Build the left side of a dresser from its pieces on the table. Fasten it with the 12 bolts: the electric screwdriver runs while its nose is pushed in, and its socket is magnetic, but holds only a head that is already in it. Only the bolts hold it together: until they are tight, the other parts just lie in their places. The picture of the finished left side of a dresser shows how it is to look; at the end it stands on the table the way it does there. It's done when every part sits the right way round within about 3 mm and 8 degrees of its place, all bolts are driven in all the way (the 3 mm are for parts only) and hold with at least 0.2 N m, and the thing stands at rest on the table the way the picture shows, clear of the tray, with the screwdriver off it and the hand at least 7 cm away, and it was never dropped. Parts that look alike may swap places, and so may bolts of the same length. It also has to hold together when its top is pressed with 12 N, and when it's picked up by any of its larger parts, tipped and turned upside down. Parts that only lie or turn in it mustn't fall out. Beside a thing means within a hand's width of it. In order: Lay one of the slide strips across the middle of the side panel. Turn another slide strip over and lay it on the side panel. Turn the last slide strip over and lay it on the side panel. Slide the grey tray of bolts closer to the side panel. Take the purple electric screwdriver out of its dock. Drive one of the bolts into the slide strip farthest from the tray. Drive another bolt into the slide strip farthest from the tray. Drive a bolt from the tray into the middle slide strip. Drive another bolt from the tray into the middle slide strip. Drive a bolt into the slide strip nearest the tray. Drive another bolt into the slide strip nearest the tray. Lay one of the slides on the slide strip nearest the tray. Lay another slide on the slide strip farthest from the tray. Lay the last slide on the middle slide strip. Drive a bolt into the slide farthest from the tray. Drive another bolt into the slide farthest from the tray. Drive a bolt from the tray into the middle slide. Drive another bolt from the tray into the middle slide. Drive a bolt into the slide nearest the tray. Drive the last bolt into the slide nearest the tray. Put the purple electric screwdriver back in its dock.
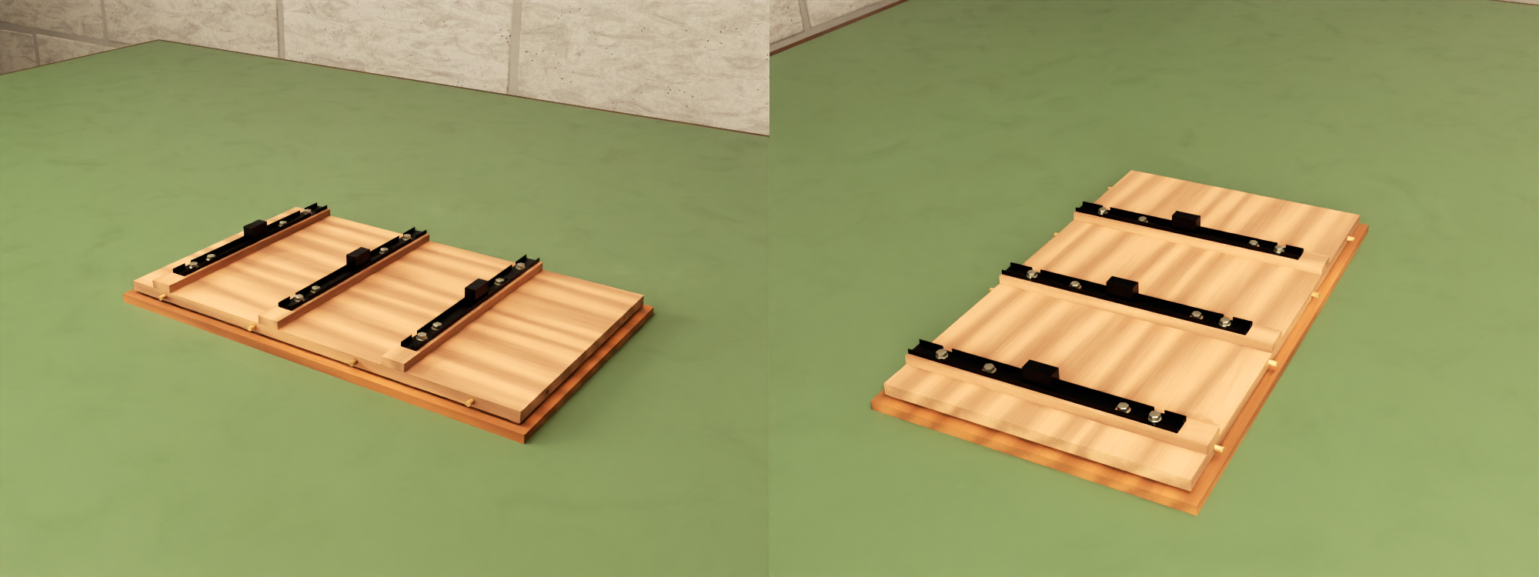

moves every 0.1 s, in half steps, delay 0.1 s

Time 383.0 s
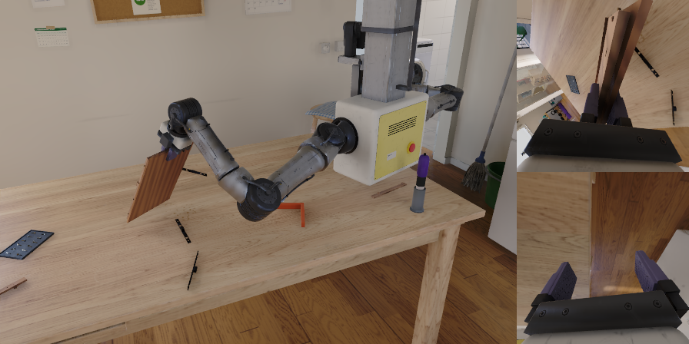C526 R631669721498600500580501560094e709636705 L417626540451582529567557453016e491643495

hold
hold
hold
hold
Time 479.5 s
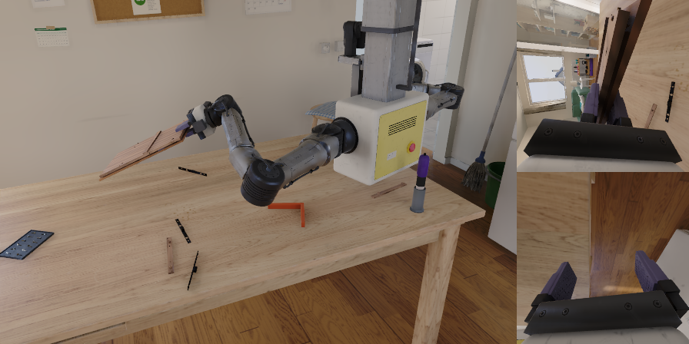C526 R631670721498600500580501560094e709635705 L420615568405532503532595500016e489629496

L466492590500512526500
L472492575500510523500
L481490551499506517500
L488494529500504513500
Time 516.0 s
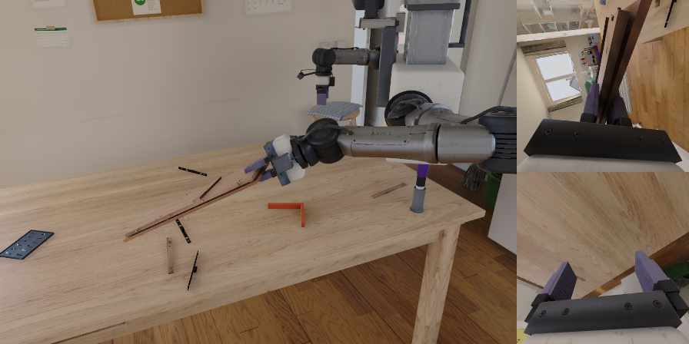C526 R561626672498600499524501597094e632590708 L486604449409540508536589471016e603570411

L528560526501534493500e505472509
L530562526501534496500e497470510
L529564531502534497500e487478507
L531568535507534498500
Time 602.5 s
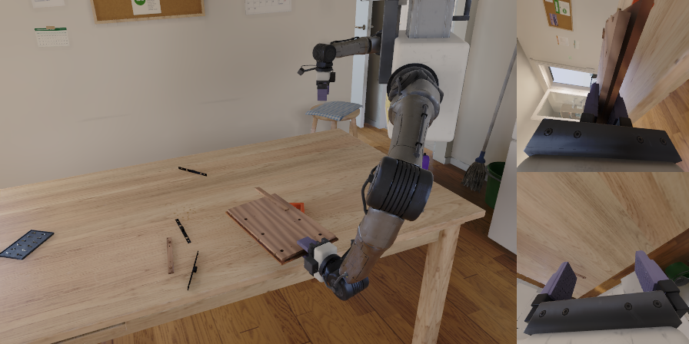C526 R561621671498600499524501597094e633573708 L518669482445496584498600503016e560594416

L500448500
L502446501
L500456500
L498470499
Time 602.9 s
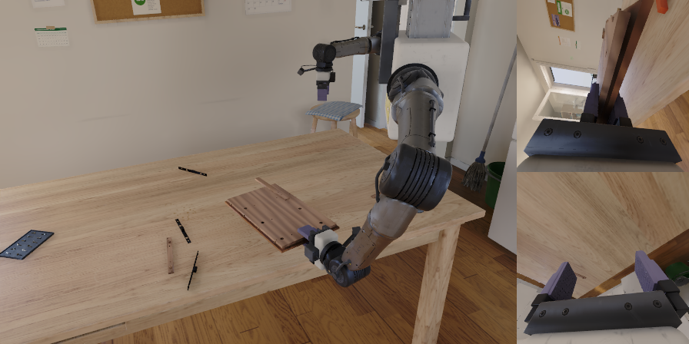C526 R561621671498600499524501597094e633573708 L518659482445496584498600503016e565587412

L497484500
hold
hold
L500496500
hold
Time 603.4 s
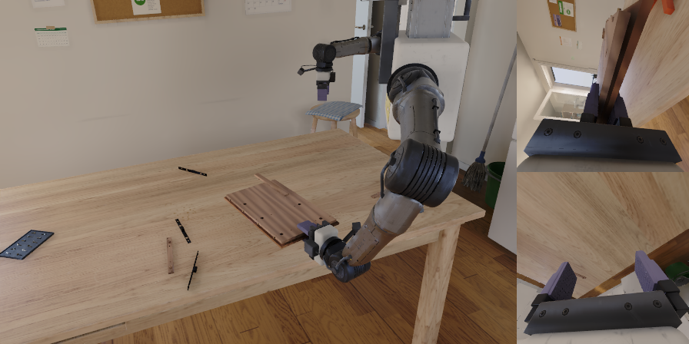C526 R561621671498600499524501597094e633573708 L518657482445496584498600503016e566586412

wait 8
B500499500
B504494497
B511485493
B518473488
B525464483
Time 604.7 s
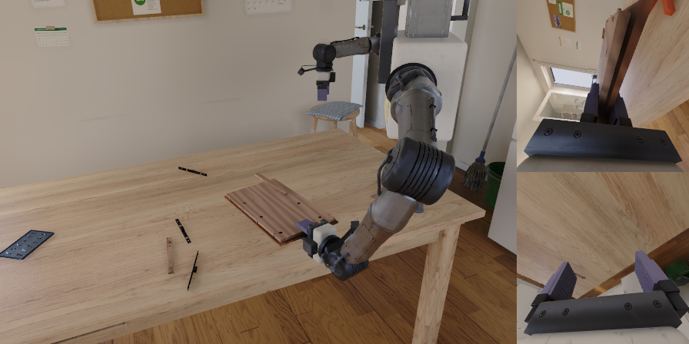C526 R561621676498600499526502597094e633573715 L515657487446496584498600503016e561586420

B531457480
B535452477
B538450476
B540449475
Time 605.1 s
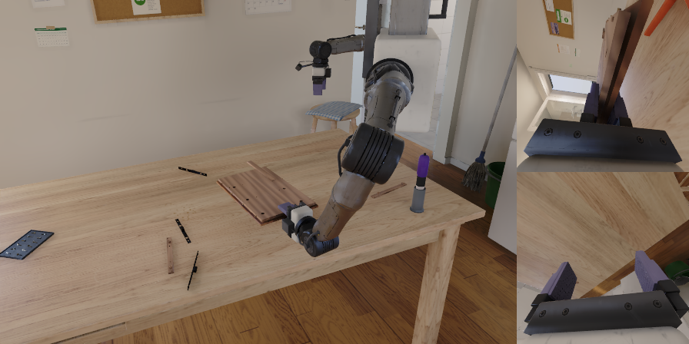C526 R560621702498600499532501595094e635574736 L503657516452496587498600503016e543586447

B540451476
B539455477
B535461480
B530468483
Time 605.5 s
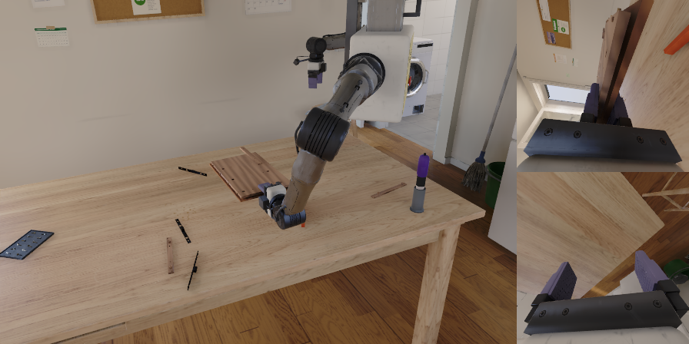C526 R559621730498600499538501592094e635574758 L488657549458496591498600503016e524586475

B523476487
B514485492
B506494497
hold
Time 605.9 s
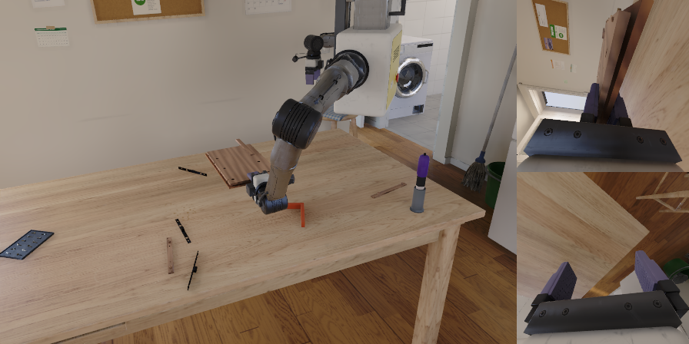C526 R558621743498600499541501591094e636574766 L482657565461496592498600504016e517586487

hold
hold
hold
hold
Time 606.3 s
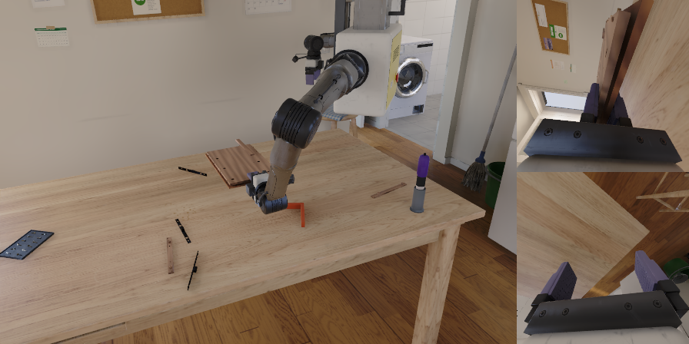C526 R559621742498600499541501591094e636573766 L482657564461496592498600503016e517586486

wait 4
L500498500
hold
hold
hold
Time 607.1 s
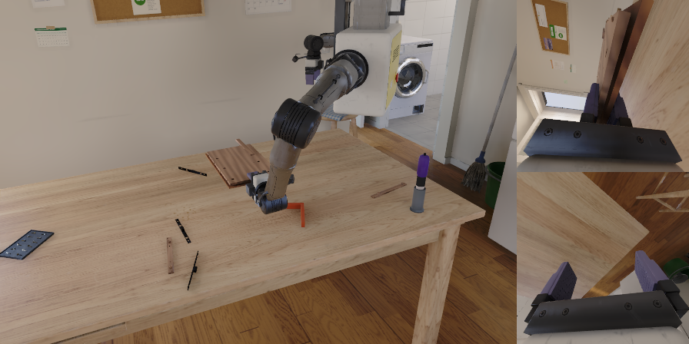C526 R558621743498600499541501591094e636573766 L482657564461496592498600503016e517586486

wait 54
L496498499
L490498497504496501500
L482498494504492501500
L471500488503488500500
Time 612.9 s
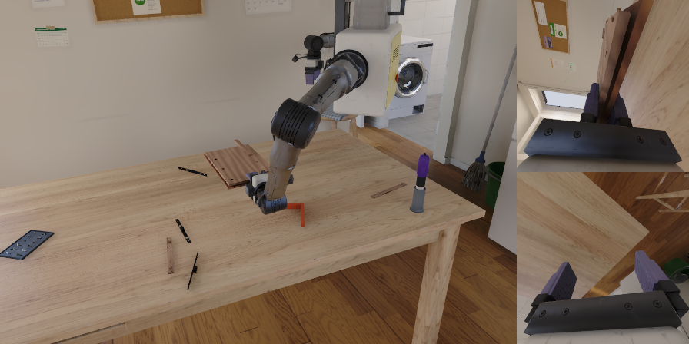C526 R558621743498600499541501591094e636573766 L480657563458496591499600503016e517586486

L458502485503486500500
L448502482503482500500
L445504483503480500500
L444504484503480500500
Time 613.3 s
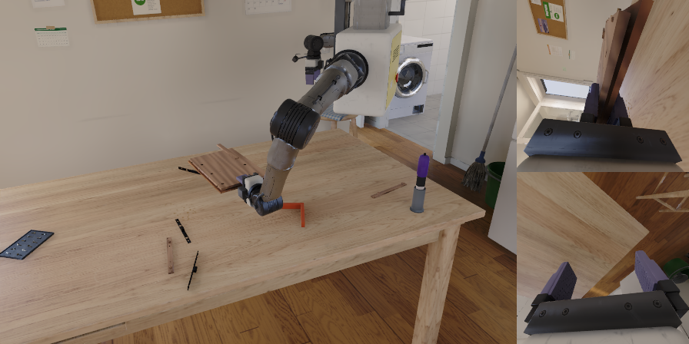C526 R558621743498600499541501591094e636573766 L470659559446498584500600502016e516586487

L444504484503480500500
L444504481503480500500
L445506480502480501500
L444504484502480501500
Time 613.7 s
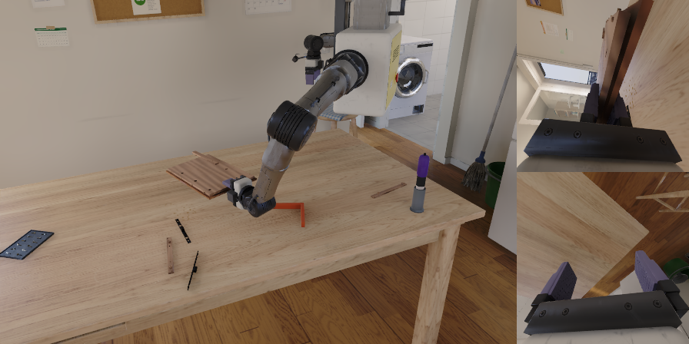C526 R558621743498600499541501591094e636573766 L458660555433501574502600501016e514588488

L443502486503480500500
L442502483503482500500
L440504479502480501500
L442504477502480501500
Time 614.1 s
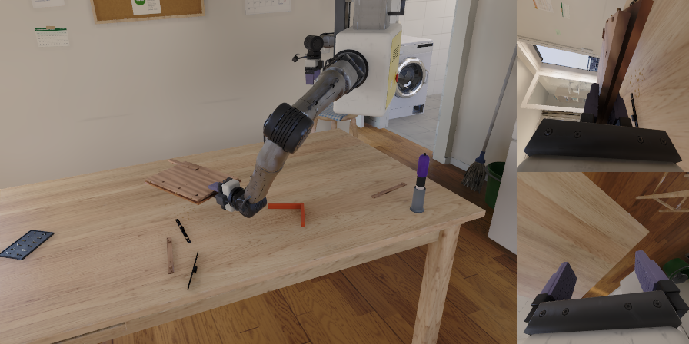C526 R559621743498600499541501591094e636573766 L445662551422503563504600500016e511590490

L445506480502480501500
L446504481502480501500
L445506483502480501500
L445508483502480501500
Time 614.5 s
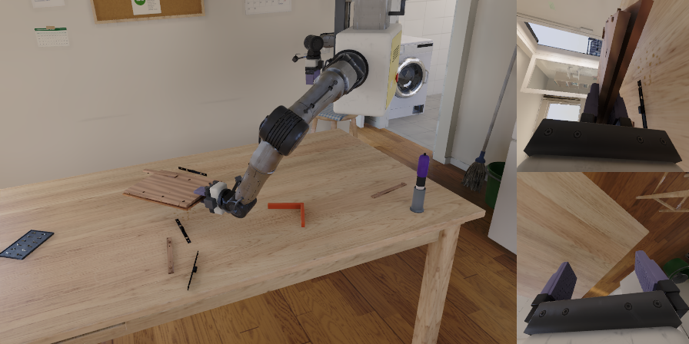C526 R558621743498600499541501591094e636573766 L433664546413506550507600500016e508593492

L442508483502480501500
L439506481500480500500e476512522
L439504481500480503500
L442502480500480503500
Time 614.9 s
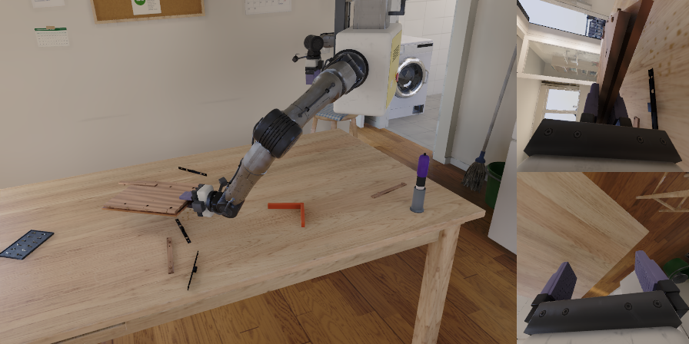C526 R558621743498600499541501591094e636573766 L420666541407508535509600500016e504596497

L445504480500480503500
L445502480499480502500
L445502480499480502500
L445502480500480503500
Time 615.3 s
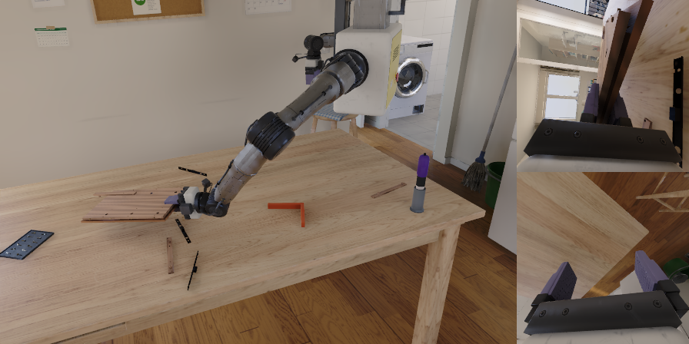C526 R558621743498600499541501591094e636573766 L408668537403511519511599500016e500599501

L445502480500480503500
L445500480499480502500
L445500480499480502500
L448502479498480503500
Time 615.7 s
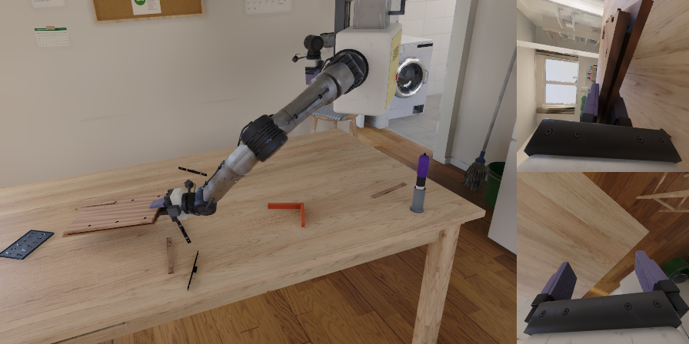C526 R558621743498600499541501591094e636573766 L397669532401514504514599502016e495603507

L452502483499482504500
L457502487500484503500
L463502489499486502500
L475500490498490503500
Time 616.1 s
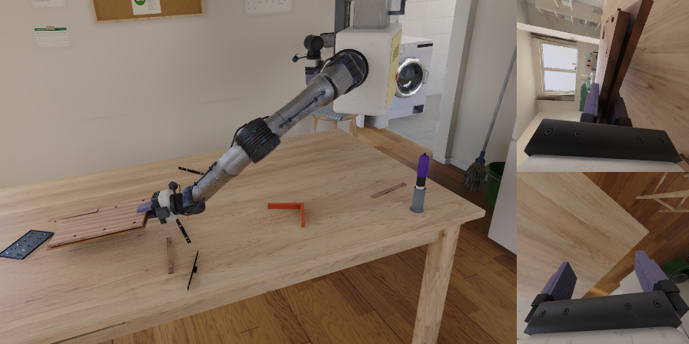C526 R558621743498600499541501591094e636573766 L388671528402516490516599503016e491607514

L485496493
L494496498
L498496499498500506500
L498496499497498508500
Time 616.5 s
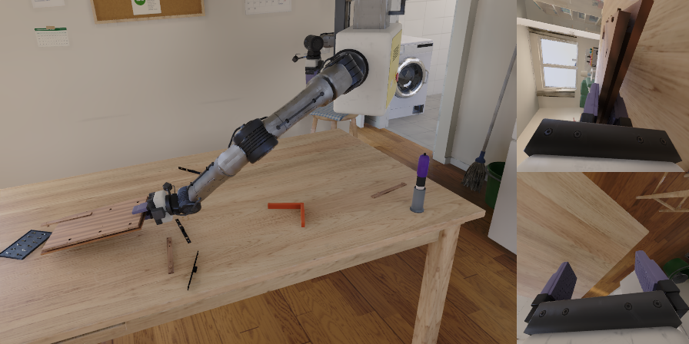C526 R559621743498600499541501591094e636573766 L386671528402515489515599502016e490607515

hold
hold
hold
L500496500498500506500
Le494494501
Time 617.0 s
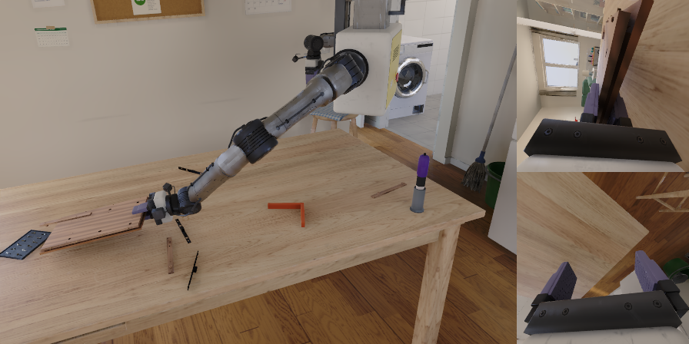C526 R559621743498600499541501591094e636573766 L386671528402514488514599501016e490608515

hold
hold
L497494498
hold
